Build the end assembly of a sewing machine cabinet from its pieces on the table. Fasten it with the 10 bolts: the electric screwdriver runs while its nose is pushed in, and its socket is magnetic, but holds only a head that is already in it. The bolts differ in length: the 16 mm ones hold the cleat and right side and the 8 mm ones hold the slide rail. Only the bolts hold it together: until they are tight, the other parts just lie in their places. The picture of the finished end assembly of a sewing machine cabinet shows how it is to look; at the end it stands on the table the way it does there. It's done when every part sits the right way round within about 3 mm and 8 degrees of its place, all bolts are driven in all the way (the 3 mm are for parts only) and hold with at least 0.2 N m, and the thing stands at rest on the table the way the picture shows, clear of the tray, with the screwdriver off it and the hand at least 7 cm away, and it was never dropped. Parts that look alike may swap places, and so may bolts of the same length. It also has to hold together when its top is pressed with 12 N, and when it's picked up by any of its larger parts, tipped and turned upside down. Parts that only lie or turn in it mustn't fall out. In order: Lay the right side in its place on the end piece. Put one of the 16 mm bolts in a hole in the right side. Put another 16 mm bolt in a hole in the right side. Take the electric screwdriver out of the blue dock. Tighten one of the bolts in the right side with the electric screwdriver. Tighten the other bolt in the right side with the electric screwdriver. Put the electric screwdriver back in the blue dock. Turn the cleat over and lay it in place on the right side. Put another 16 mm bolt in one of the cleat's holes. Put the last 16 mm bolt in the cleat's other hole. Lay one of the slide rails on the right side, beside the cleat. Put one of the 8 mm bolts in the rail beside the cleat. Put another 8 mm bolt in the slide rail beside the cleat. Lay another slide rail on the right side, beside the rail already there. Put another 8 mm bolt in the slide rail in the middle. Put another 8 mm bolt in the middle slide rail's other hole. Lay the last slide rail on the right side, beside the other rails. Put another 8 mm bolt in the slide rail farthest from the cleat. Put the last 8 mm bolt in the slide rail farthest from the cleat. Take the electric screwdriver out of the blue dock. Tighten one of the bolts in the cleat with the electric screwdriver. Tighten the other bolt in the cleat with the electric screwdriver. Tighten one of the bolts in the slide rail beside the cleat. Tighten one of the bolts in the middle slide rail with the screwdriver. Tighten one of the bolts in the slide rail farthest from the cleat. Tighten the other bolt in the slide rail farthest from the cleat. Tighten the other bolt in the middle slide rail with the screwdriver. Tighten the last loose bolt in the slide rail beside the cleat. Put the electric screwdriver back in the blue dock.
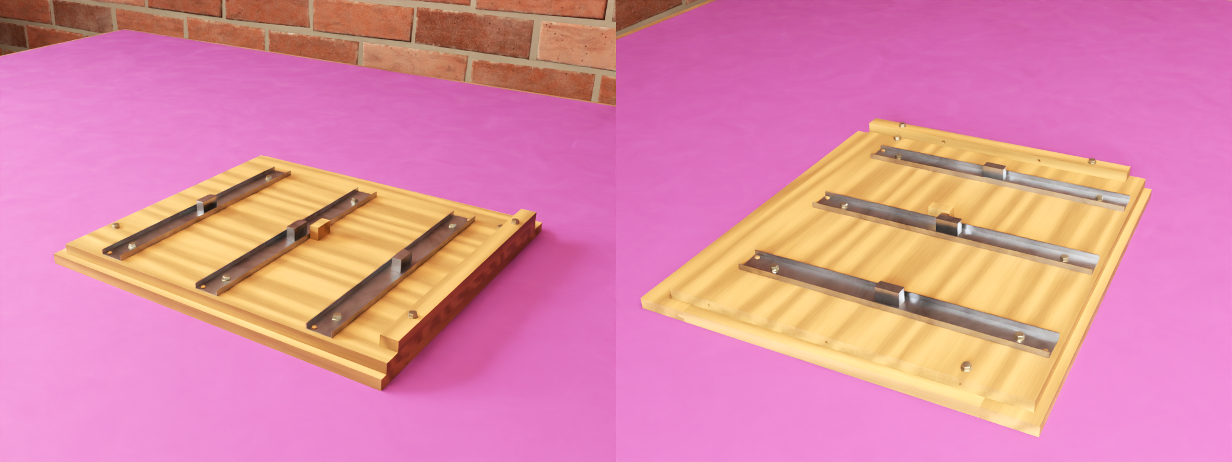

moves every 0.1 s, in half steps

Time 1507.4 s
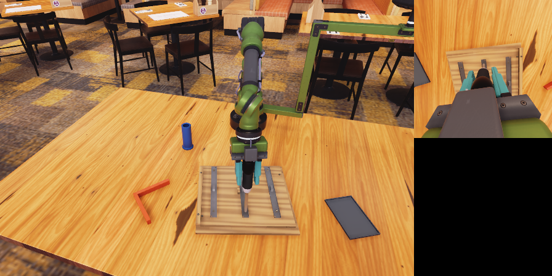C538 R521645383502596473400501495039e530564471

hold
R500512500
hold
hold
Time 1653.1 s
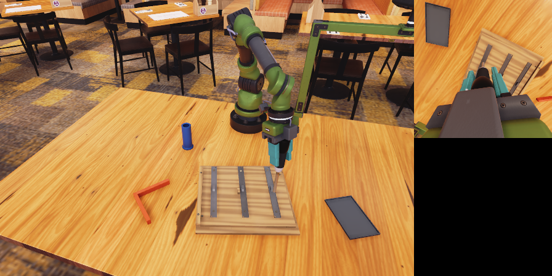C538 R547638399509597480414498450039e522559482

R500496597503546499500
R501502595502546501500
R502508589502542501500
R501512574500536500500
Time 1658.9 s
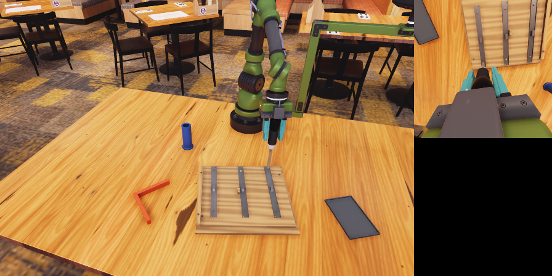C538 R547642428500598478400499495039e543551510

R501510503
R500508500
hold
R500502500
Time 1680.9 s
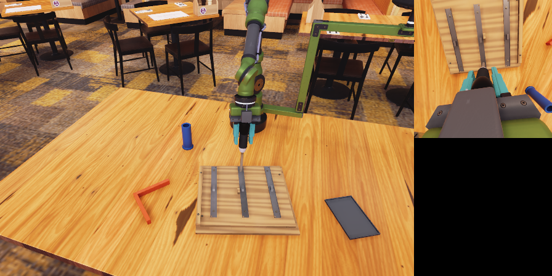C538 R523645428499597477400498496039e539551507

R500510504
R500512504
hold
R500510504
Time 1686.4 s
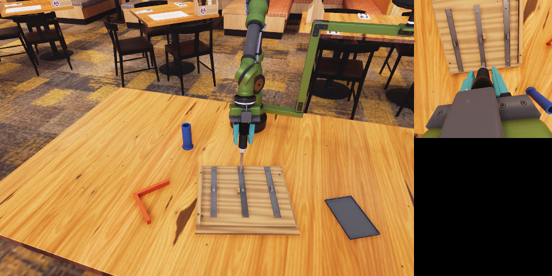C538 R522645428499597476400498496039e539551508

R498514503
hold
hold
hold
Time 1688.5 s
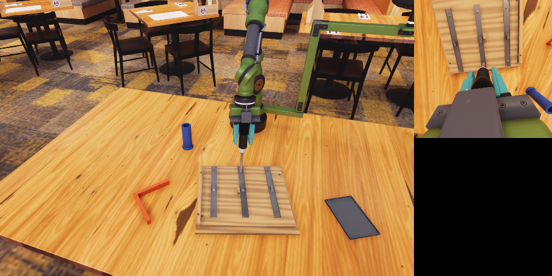C538 R522645428499597476400498496039e539551508

hold
hold
hold
hold
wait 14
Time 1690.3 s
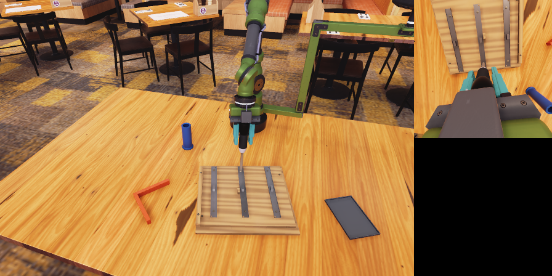C538 R522645428499597476400498496039e539551508

hold
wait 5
R499514506
R498510508
R499506509
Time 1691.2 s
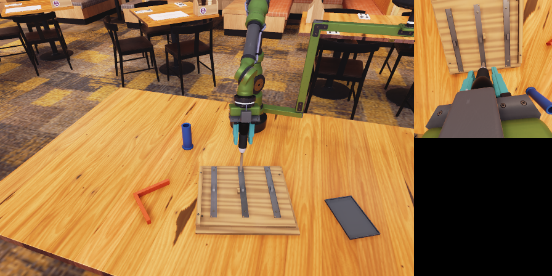C538 R522645429500597476400499496039e539551508

R499504509
hold
R499512506
R500514504
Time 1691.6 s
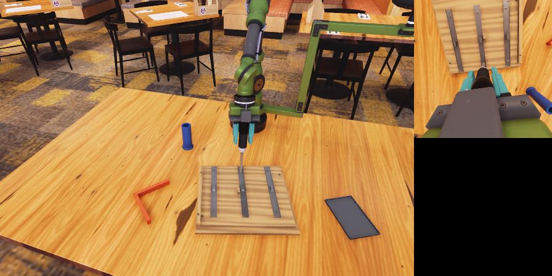C538 R522645429500597475400499496039e540551508

R500514504
R500514507
hold
R499514509
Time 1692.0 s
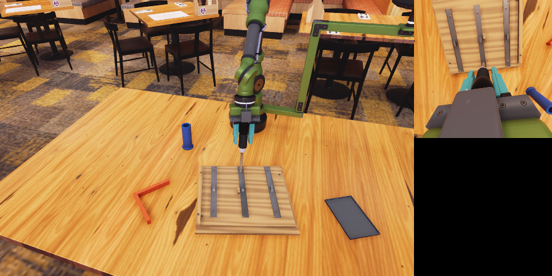C538 R522645429499597475400498496039e540551508

R498514508
hold
R497514505
R499514506
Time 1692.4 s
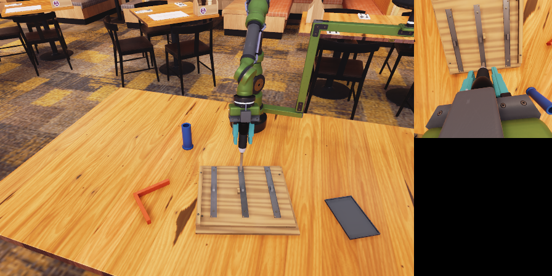C538 R522645429500597475400499496039e539551508

hold
hold
hold
R500516507
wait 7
R500518507
hold
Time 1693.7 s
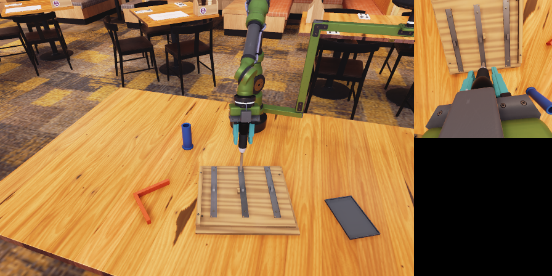C538 R522645429499597475400498496039e540551508

hold
hold
R499520506
hold
hold
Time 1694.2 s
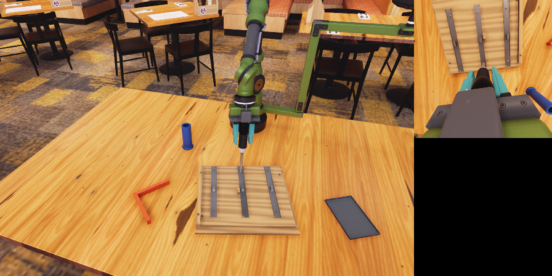C538 R522645429500597476400499496039e539551508

hold
hold
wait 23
R499516506
R499508509
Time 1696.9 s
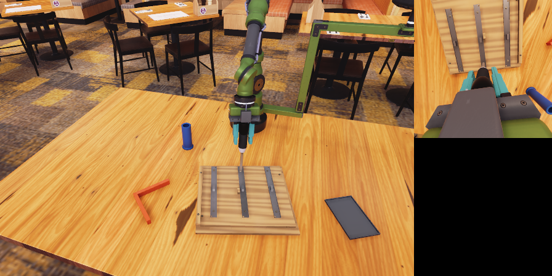C538 R522645429500597476400499496039e539551508

R500504507504496500500
R499500506504492500500
R499500506506492501500
R499496506
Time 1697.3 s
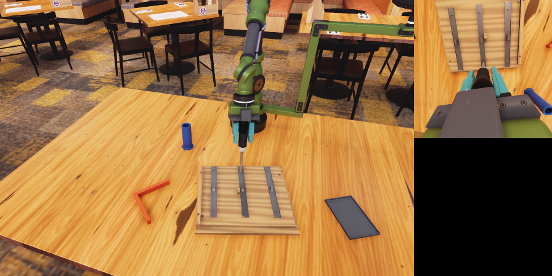C538 R522644429501597476400499491039e540551509

hold
R501498503
hold
hold
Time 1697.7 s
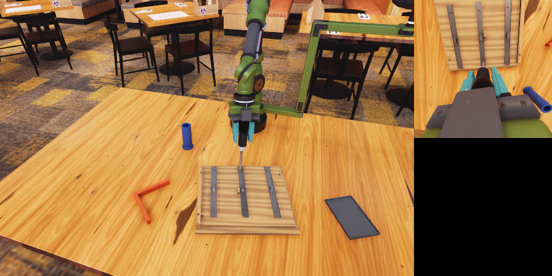C538 R522644430500598478400498491039e540551509

hold
hold
hold
hold
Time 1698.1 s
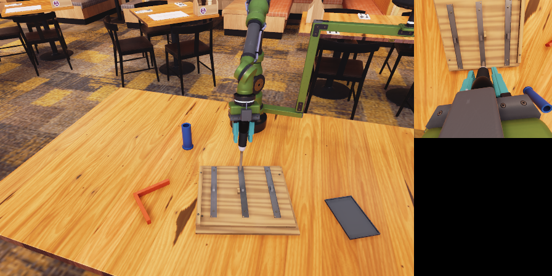C538 R522644430500598478400498491039e540551508

hold
hold
hold
hold
hold
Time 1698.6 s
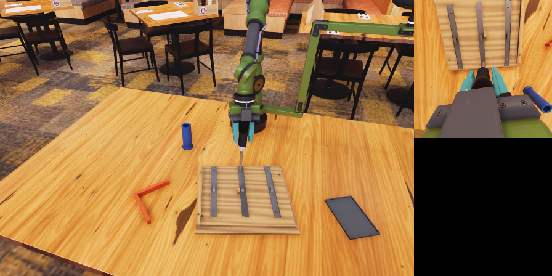C538 R522644430500598478400498491039e540551508

hold
hold
hold
hold
hold
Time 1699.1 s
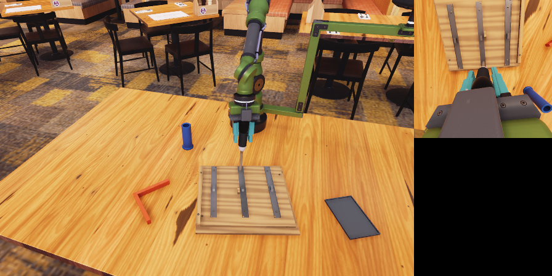C538 R522644430500598478400498491039e540551508

hold
hold
hold
hold
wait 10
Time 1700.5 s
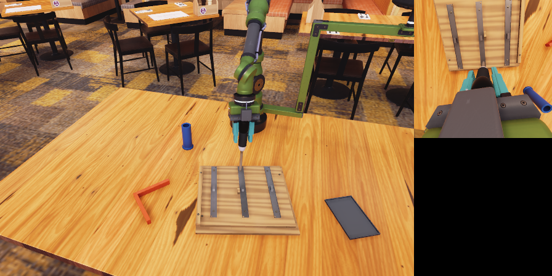C538 R522644430500598478400498491039e540551508

R500496500
R501490498
R501486494
R502484489501500498500
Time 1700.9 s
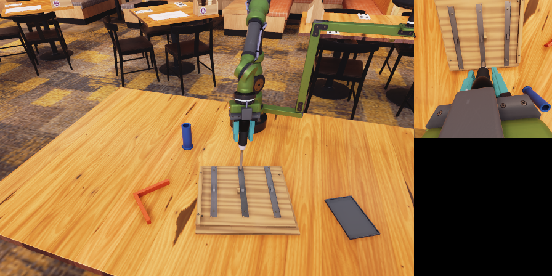C538 R522642429500598478400498491039e540551509

R502486489
hold
hold
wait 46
R497504505
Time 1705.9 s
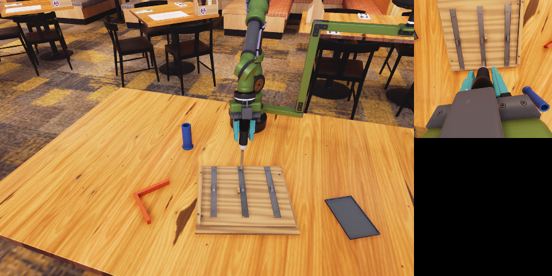C538 R523641428501598478400499491039e539551508

R493510512
R492510509
R496508502
R500508500
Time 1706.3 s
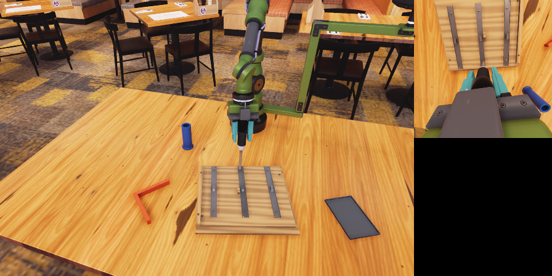C538 R521643429501598478400499491039e539551508

R500506500
hold
R499500497
hold
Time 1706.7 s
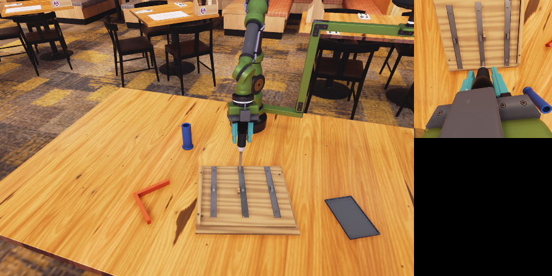C538 R521644429501598478400499491039e539551508

R501500498
R501500498
hold
R501500498
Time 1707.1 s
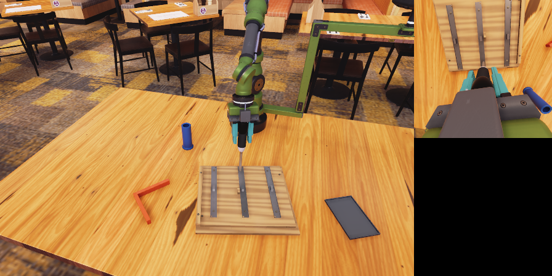C538 R522644429501598479400499491039e538551507

R502500497
hold
R501500498
hold
hold
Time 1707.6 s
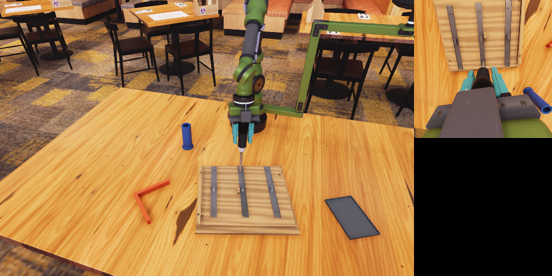C538 R522644428501598479400499491039e538551507

R503500499
R504500498
hold
R503498499
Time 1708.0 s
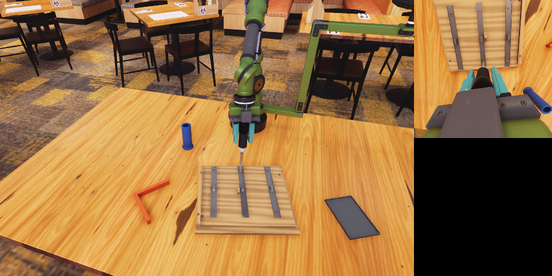C538 R522644428501598479400499491039e538551507

R503496499
R500492500
R500492500
hold
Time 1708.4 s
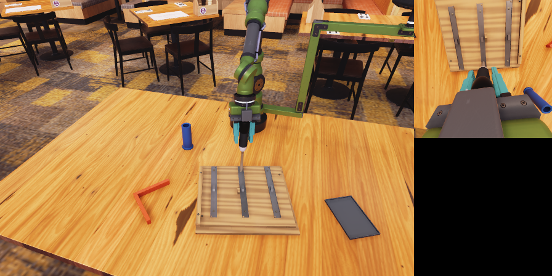C538 R523644428501598478400499491039e539551508

hold
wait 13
R499494497
R497490494503500499500
R498488492
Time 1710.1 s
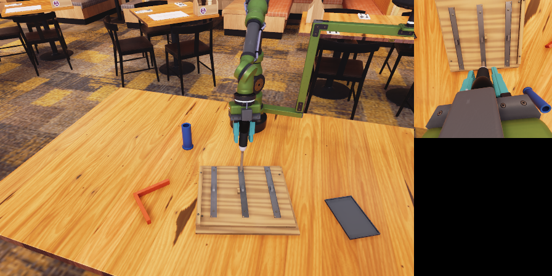C538 R522643428501598479400499491039e538551507

R500488493503500499500
R499490495
R499496497
hold
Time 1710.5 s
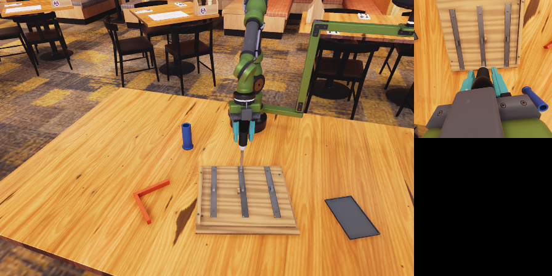C538 R522641426501598480400500491039e537551506

hold
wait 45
R500498496504500500500
R502498485512500503500
R504500472521500503500
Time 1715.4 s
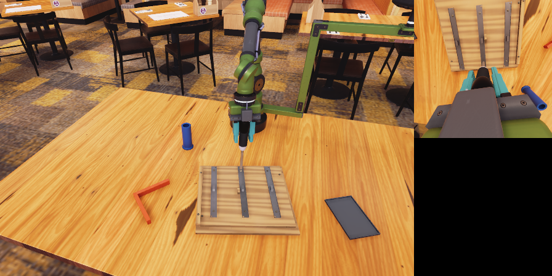C538 R522641425501599484400499491039e535552504

R506502462530500504500
R507506456534500506500
R508510454534500506500
R507514456534500506500
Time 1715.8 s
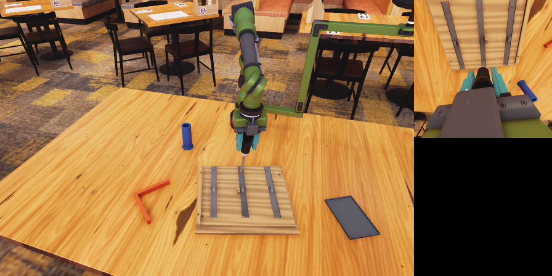C538 R524642416497600508400498491039e522558484

R505518459535500507500
R506520462535500507500
R508524463535500504500
R506524466532500505500
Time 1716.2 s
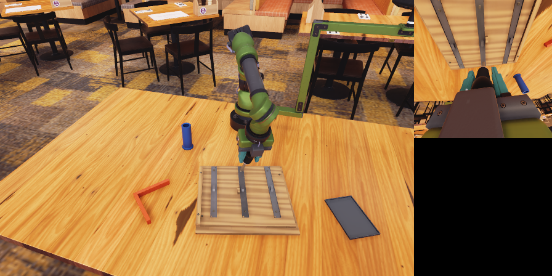C538 R525647408494594534401497490039e521572463

R504522472526500503500
R504514481517500503500
R503506490
R502500497502500501500
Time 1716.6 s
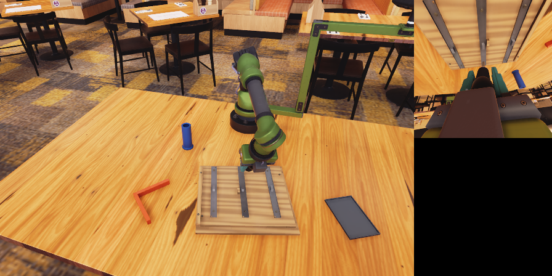C538 R526650404492588547401496490039e524583452

R500498500
hold
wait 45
R501500503
R500504507
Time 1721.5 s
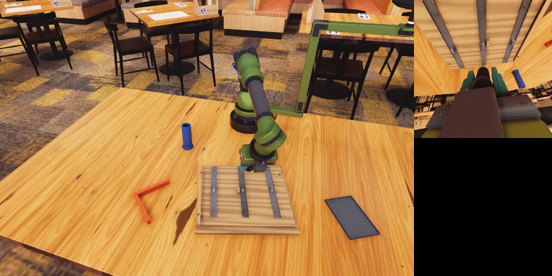C538 R526650404491588547401496490039e524582452

R499506509
R498504511
R499502509
R501504505
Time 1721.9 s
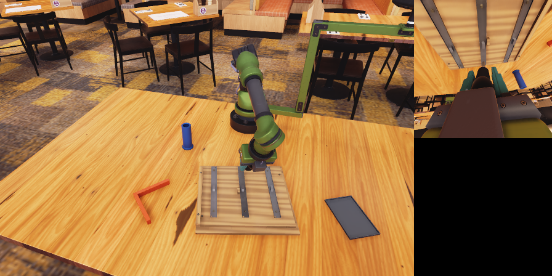C538 R526652406491588546401496489039e523581454

R501502503
hold
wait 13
R500500500
R501502503
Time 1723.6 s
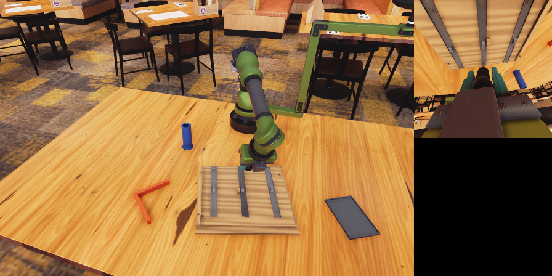C538 R526652406491588546401496490039e523581454

hold
hold
hold
hold
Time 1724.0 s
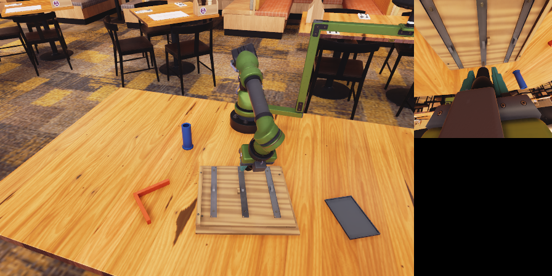C538 R526652407491588547401496489039e523581454

hold
hold
hold
hold
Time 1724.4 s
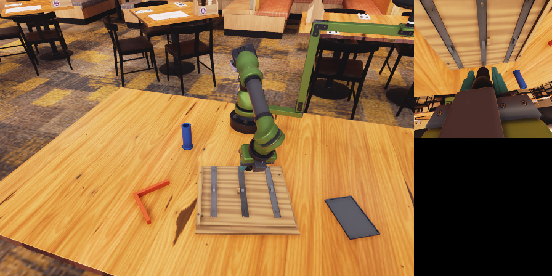C538 R526652407491588547401496489039e523581454

hold
hold
hold
hold
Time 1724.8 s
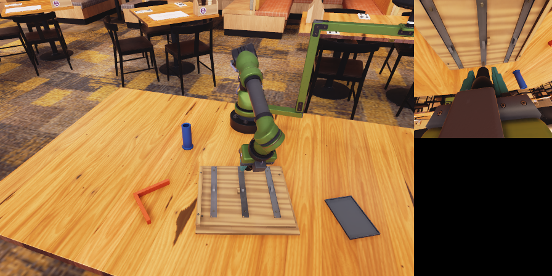C538 R526652407491588547401496489039e523581454

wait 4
R499500502
hold
hold
R502500501
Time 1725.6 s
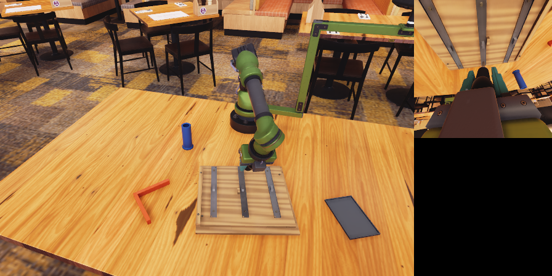C538 R526652407491588547401495489039e523581454

hold
hold
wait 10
R502500501
hold
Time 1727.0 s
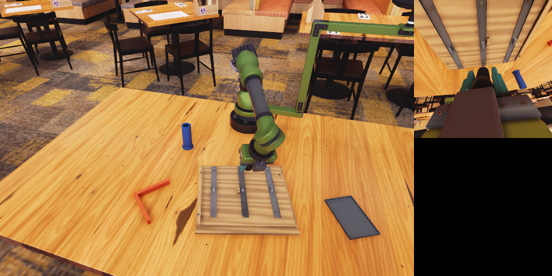C538 R526652407491588546401495489039e523580454

R502502501
hold
hold
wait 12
R503502502
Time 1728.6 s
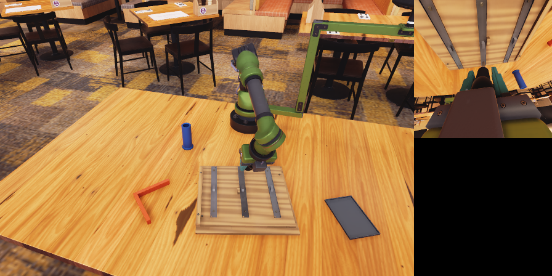C538 R526652407490588547401495489039e523581454

R503504502
R502504504
R502506504
R502506504
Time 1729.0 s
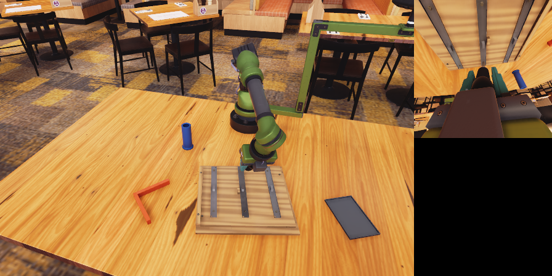C538 R526653407490588547401494489039e523580454

R501506505
hold
hold
R501502503
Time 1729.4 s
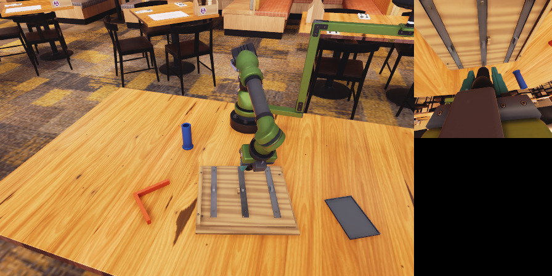C538 R526653408491588546401495489039e523580454

R502502501
R500502500
R500502500
hold
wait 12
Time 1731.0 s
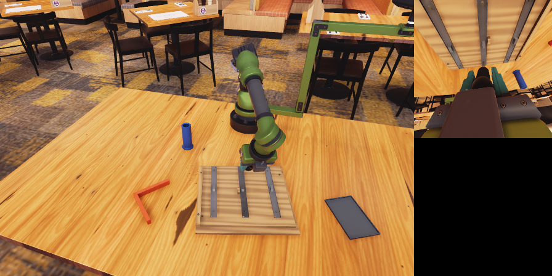C538 R526653407491588547401495489039e523580454

hold
R500498504497502498500
R496488511489500496500e478472531
R492482518480500495500
R493480521477502496500
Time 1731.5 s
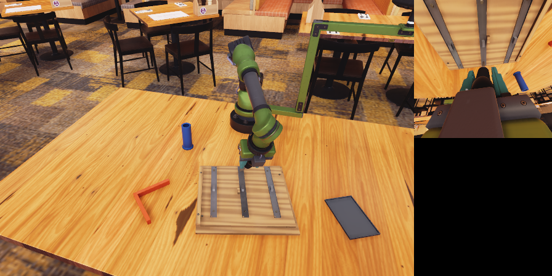C538 R525651409492592539401496489039e520575460

R494482522479500497500
R496484523479500497500
R496484523477500496500
R498484524477500496500
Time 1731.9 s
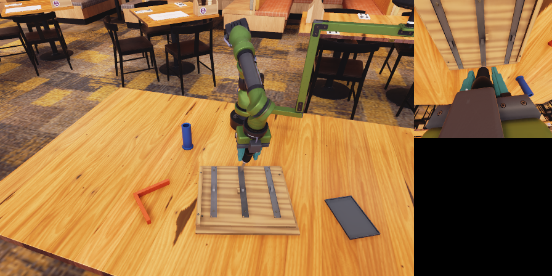C538 R524648414495597523400497491039e519565473

R497486526479500497500
R495488525479500497500
R495490525477500496500
R496490528477500496500
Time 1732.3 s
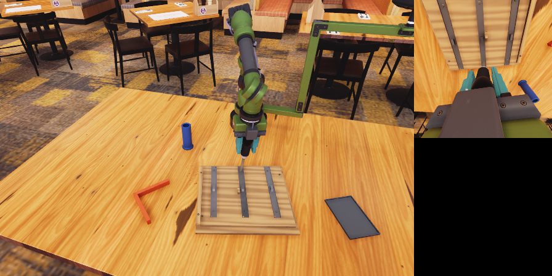C538 R524646420498600506400498491039e522558487

R496492528479500497500
R496492528479500497500
R496494528479500497500
R496496528477500496500
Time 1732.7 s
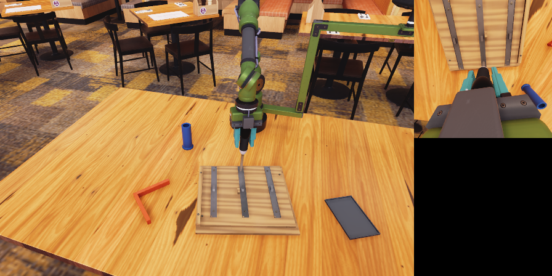C538 R523645425500599489400499491039e531553501

R496496523480500498500
hold
hold
R500498500
